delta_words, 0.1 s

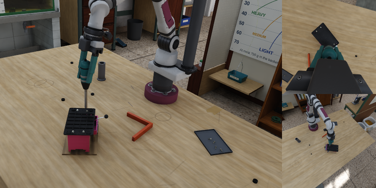R -157 447 881, -16 97 -19, -77 0 63, 36. Camera 699, 5 49 87, 100 -9 0

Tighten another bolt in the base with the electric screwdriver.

R right 3 up 12 near 47 tipaway 0 close 36
